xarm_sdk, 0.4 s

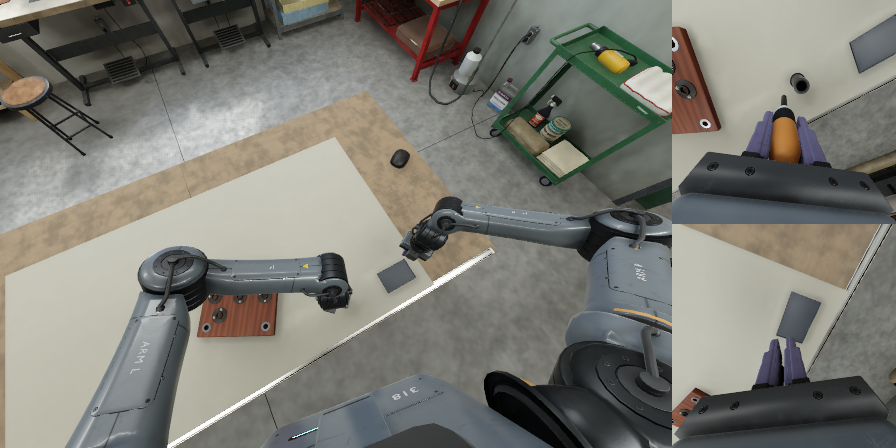R 320 -324 230, 0 1 -100, -77 -64 -1, 9. L 256 -23 243, 1 -1 -100, -53 -85 0, 31. Base. Camera 213 -17 1024, 35 -11 -93, -30 -95 0
right.set_servo_cartesian([320.4, -323.9, 230.0, -179.5, 0.2, -50.1])
right.set_gripper_position(82)
left.set_servo_cartesian([255.6, -23.1, 242.9, 180.0, -0.9, -32.0])
left.set_gripper_position(283)
base.move(0.0, 0.0, 0.0)

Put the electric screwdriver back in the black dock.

right.set_servo_cartesian([320.1, -324.0, 230.1, -179.5, 0.2, -50.1])
right.set_gripper_position(86)
left.set_servo_cartesian([255.6, -23.1, 243.4, 179.9, -0.9, -32.0])
left.set_gripper_position(3)
base.move(3.5, -77.1, 9.7)
